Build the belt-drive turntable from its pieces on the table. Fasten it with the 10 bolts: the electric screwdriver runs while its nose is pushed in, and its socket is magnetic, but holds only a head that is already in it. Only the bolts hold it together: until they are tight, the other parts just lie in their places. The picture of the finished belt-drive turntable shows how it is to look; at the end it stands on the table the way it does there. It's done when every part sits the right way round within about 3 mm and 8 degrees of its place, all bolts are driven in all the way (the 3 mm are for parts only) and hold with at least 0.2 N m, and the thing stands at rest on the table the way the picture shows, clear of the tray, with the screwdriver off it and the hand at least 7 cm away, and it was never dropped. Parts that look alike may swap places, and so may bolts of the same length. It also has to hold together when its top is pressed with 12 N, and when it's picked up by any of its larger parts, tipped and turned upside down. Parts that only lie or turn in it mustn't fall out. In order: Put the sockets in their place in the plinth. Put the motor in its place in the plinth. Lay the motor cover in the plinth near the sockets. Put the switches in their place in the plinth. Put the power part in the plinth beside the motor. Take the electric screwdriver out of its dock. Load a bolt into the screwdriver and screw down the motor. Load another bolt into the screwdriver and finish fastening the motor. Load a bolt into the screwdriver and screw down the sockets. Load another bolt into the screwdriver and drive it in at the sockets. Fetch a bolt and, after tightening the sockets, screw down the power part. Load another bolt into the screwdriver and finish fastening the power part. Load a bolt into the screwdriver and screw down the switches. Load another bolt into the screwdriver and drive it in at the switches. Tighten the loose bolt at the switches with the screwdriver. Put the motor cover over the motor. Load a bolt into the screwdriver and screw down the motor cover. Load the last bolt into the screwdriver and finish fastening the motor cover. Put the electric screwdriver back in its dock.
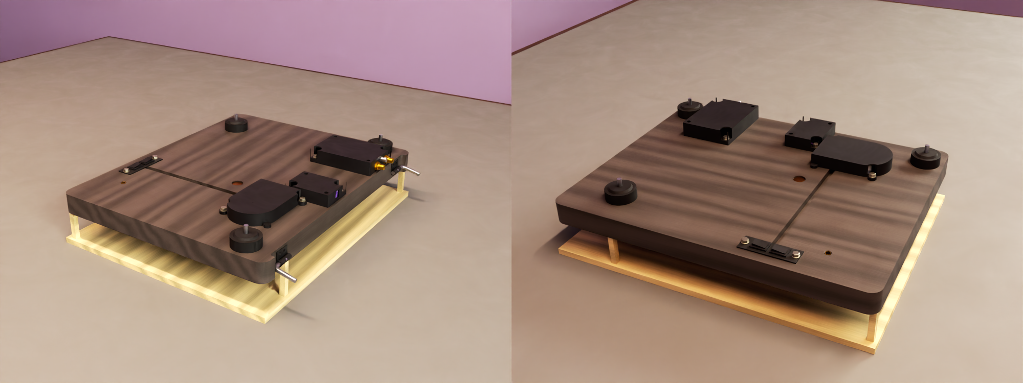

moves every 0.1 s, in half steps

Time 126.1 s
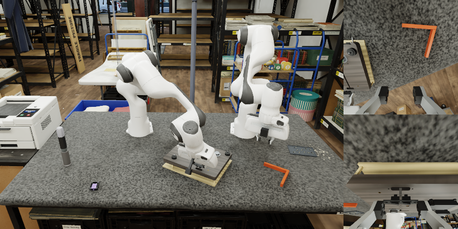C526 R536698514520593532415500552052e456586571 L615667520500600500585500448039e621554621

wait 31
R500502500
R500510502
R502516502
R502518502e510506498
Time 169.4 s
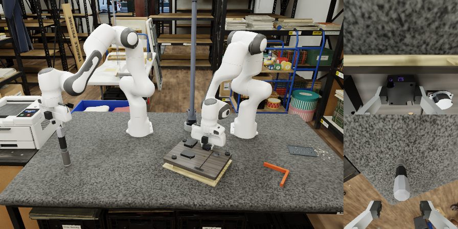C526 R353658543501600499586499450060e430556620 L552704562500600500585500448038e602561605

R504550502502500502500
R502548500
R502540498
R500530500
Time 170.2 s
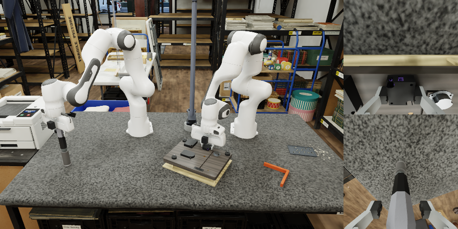C526 R353670543500600500586500450060e427559615 L552704562500600500585500448038e602561605

R500508500
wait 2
R502504500500500500460
R502504500500500500460
R502504500500500500460
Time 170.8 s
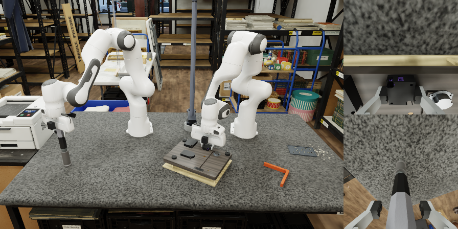C526 R353671543500600499586500450056e426559614 L552704562500600500585500448038e602561605

R500504500500500500460
R500504500500500500460
R500504500500500500490
R500504502500500500490
R500504502500500500490
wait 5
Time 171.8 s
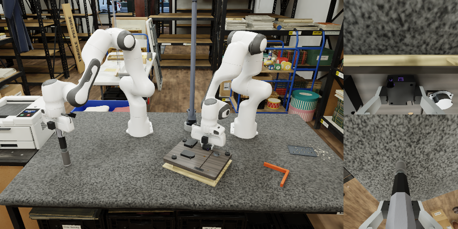C526 R353671543500600499587500450032e426559614 L552704562500600500585500448038e602561605

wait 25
L500502500500500500514
L500502500500500500510
hold
hold
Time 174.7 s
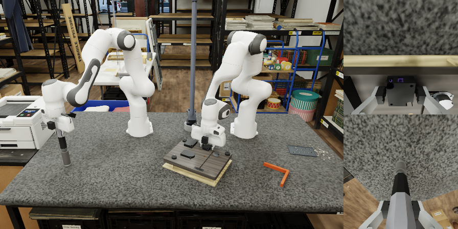C526 R353671543500600499587500450032e426559614 L552704562500600500585500448048e602561605

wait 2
R502500500 L500496500
R502488500 L500478500
R502470500 L502456498
R502438502 L517438485
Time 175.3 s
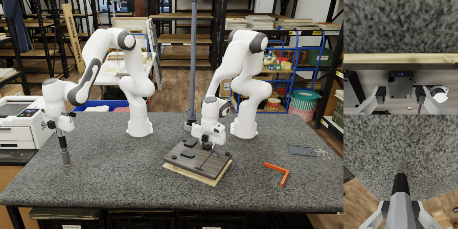C526 R354669543500600499586500450032e427558616 L552700562499600500585500448048e605559609

R500414502 L539436472
R500400500500500500500 L562448455
R500400498500498500500 L577466442500498498500
R502408496500486500500 L585484438500496498500
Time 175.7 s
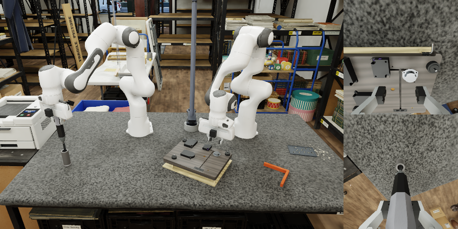C526 R354651543500600499587500450032e432556623 L564689554500600499585500448048e614556617

R504418496500472500500 L587496440500496500500
R506430494500464500500 L590502446502496500500
R506434492500464500500 L590502450500496500500
R512438489500464500500 L592500458
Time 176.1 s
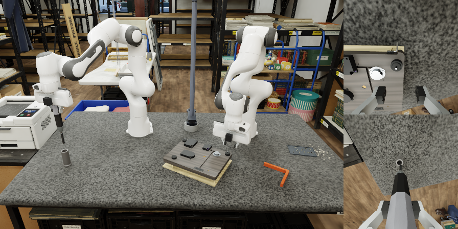C526 R355635542500600499596500472032e435555627 L582688542499600500586501450048e618555615

R515442487500464500500 L594500464498496498500
R523446483500464500500 L597502467500496498500
R529452477500466500500 L599504471500496498500
R537466470500464500500 L601502479500496500500
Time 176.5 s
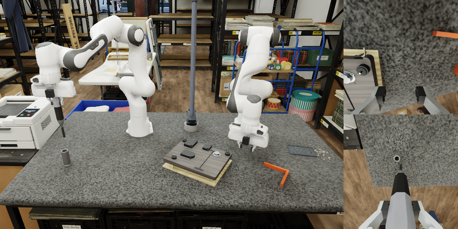C526 R359626540500600500600500495032e437554629 L600689536499600500587500451048e622555614

R542478466500464500500 L603500485500496500500
R546490466500464500500 L604500489500496500500
R548494466500466500500 L604500493500496498500
R543498468500468500500 L606500495500496498500
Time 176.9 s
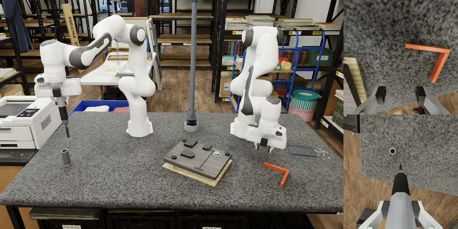C526 R369622532500600500597500524032e438554629 L624689533499600500589501454048e626555614

R541496470500472500500 L608500497
R535494476500480500500 L606500505500496500500
R527494481500488498500 L603500515
R514496489 L601498523498496498500
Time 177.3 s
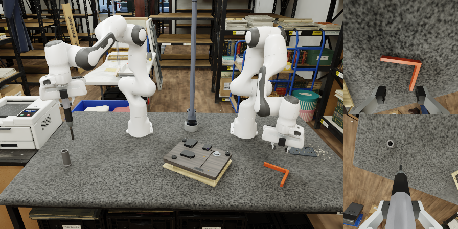C526 R376622527501600500592499539032e439554628 L647689534499600500589501455048e630556614

R504498496 L598494531498496498500
L596494538500496498500
L594498544500496500500
L593502552500496500500
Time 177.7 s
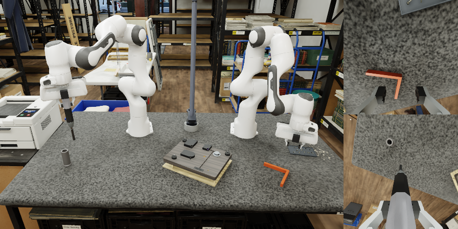C526 R377622526501600500592499540032e439554628 L667688542499600499590500457048e634555617

L589502558
R500498500 L583502564500496498500
L577504566
L573510569502496500500
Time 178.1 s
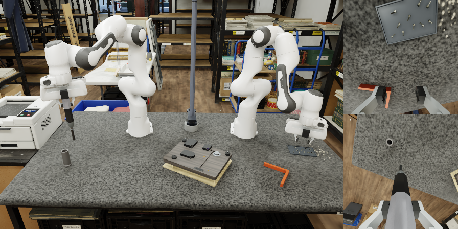C526 R377622526501600500592499540032e439554628 L685688555499600499591500459048e637555622

L571520567502496500500
L563544559
L552566548
L533580528500498498500
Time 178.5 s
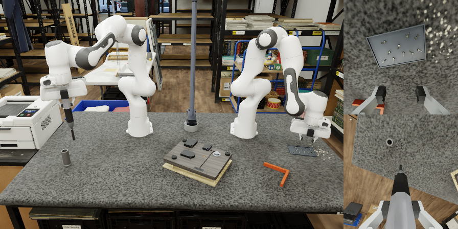C526 R377622526501600500592499540032e439554628 L698696568499600499592501460048e641557612

L517582511
L502572502
L498552500
L500526498e508518468
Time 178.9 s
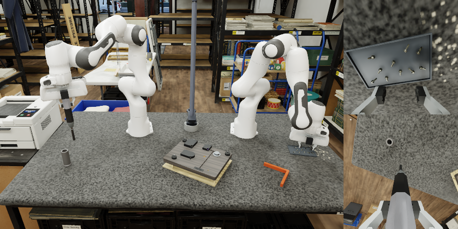C526 R377622526501600500592499540032e439554628 L700711569500600499592500461048e646565595

L500510500502500500500
L500500498
hold
hold
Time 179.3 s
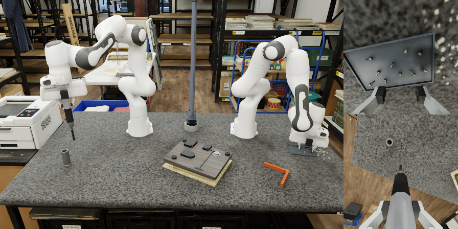C526 R377622526501600500592499540032e439554628 L700712569500600500592500461048e646566592

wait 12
L500500500500500500495
hold
hold
L500500500500500500495
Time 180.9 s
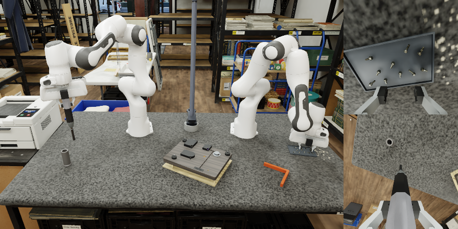C526 R377622526501600500592499540032e439554628 L700712569500600500592500461043e646566592

hold
L500500500500500500495
hold
L500500500500500500495
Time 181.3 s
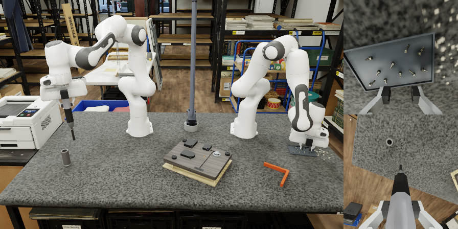C526 R377622526501600500592499540032e439554628 L700712569500600500592500461033e646566592

hold
L500500500500500500495
hold
L500500500500500500495
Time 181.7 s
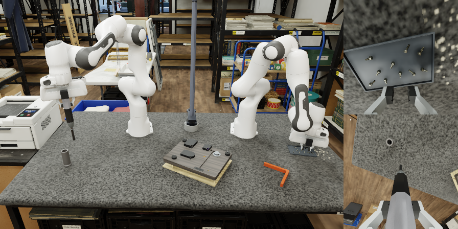C526 R377622526501600500592499540032e439554628 L700712569500600500592500461023e646566592

hold
L500500500500500500495
hold
L500500500500500500496
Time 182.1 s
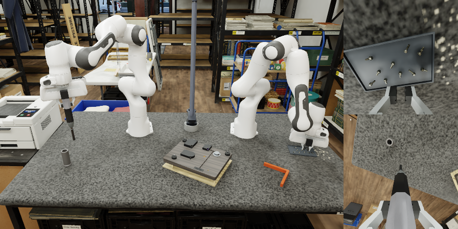C526 R377622526501600500592499540032e439554628 L700712569500600500592500461013e646566592

hold
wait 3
L500502500
L498508500498502500500
L496518500
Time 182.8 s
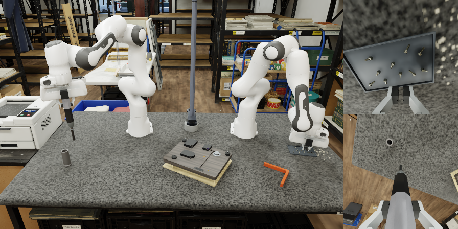C526 R377622526501600500592499540032e439554628 L700712569500600500592500460007e646566592

L498522500
L500522500
L500518500
L498514500
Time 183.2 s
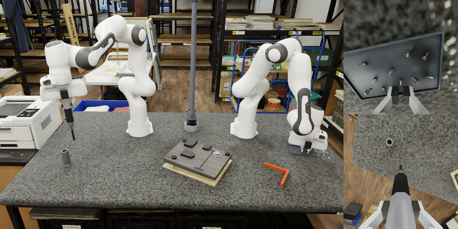C526 R377622526501600500592499540032e439554628 L700717569500600499592500460007e650569589

L500508500
L502506500
hold
L500504500
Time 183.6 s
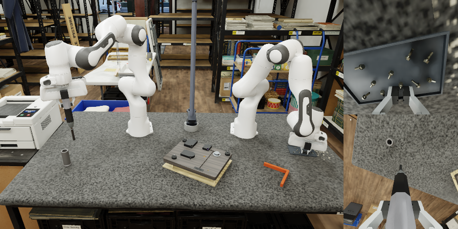C526 R377622526501600500592499540032e439554628 L700718569500600499592500460007e651570588

hold
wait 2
L500500500500500500497
hold
hold
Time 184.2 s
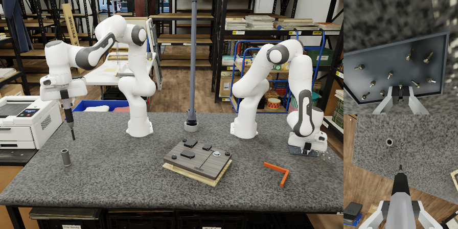C526 R377622526501600500592499540032e439554628 L700718569500600499592500460003e651570588

L500500500500500500504
L500500500500500500504
hold
hold
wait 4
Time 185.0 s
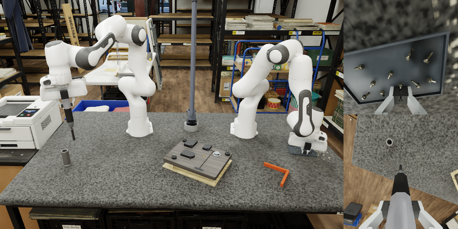C526 R377622526501600500592499540032e439554628 L700718569500600499592500460002e651570588

hold
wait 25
R500490500 L500494498
R500474500 L500478498
R508456500 L496458492
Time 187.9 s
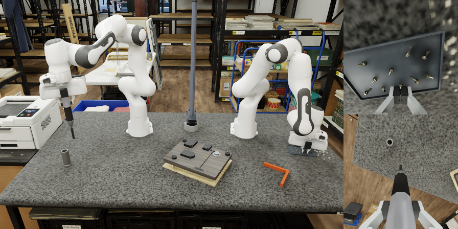C526 R377620526501600500592499540032e439554628 L700716569500600499592500460002e649569589

R528442499 L481438479502494498500
R554440495 L464436464508488498500
R578454494 L452448452514480495500
R594470494500498502500e531498529 L448466448520474493500
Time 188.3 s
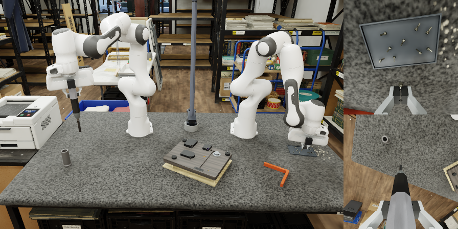C526 R389609525501600500592499539032e442554632 L692704561501600506596500471002e637562597

R598484495 L448472448522472493500
R600492495 L450476452522470495500
R602498493500500498500 L450478452520468497500
R606498489 L448480452522468499500
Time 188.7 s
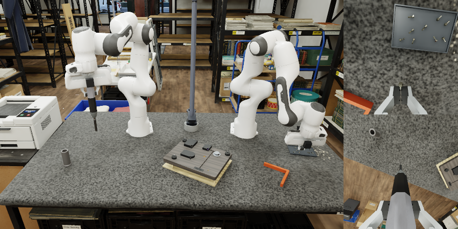C526 R411607524500600499592500540032e448554638 L681699551502598521600499494002e629561597

R606500489 L446480455522470501500
R606500491 L442480461522470503500
R606500493 L440480467520468503500
R604498493 L437480471522468503500e471510479
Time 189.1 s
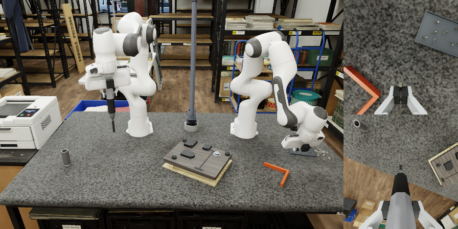C526 R433608523500600500592500540032e450554641 L669695543494593535599500517002e624562594

R604494491 L435480471522470505500
R602492491 L435480471520470507500
R604494491 L435480475520468509500
R604496491 L433482479521468511500
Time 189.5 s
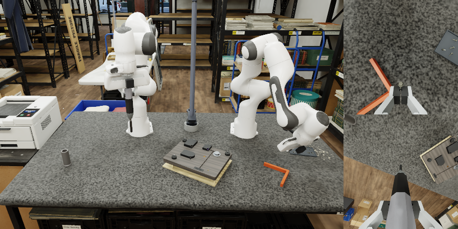C526 R452607521500600499592500540032e452554642 L657691538483588545593499536002e619564590

R602498491 L431484483521468511500
R598496493 L429484485519468513500
R596498493 L427484485519468513500
R598500493 L427484485517468515500
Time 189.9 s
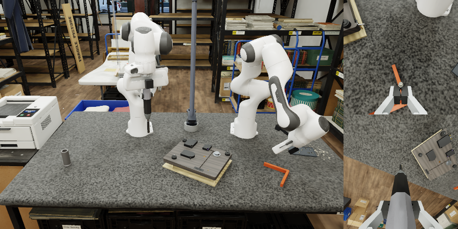C526 R475607519500600500592500540032e453554638 L641687534464578551581499559002e617566587

R602498491 L427484485517468517500
R604498489 L429484485515468517500e491508488
R606496491 L429484483515468517500
R606496493 L429484483515466517500
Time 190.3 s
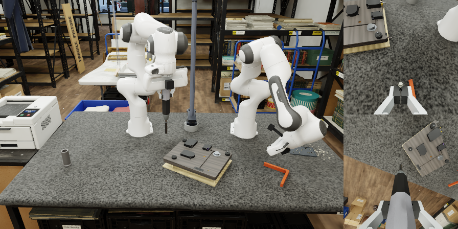C526 R497607518500600500592500540032e454554631 L626683531444567549565499576002e615568585

R608496495 L429482485513466519500
R606496495 L427480485511466522500
R606496495 L425480484509468522500
R604494493 L427482481509468520500
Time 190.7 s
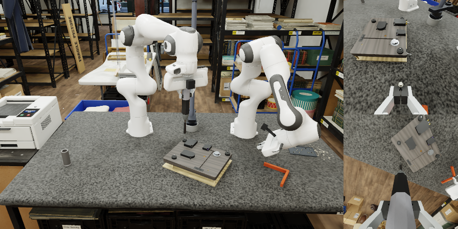C526 R520607517500600500592500540032e456556621 L610679528426554539546500589002e616567586

R602494489 L427482481507466520500
R600494489 L429484479507466522500
R600498491 L429486479505466524500
R598502493 L429488479505466522500
